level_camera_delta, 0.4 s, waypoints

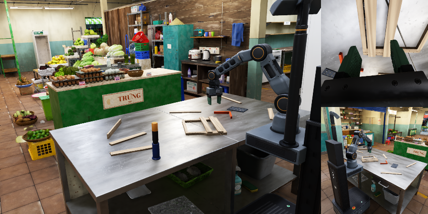R 349 470 1684, 1 100 0, -98 1 -21, 56. Base. Camera 1415, -1 28 96, 100 4 0

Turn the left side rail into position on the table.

R442614511500521501500 B500500500
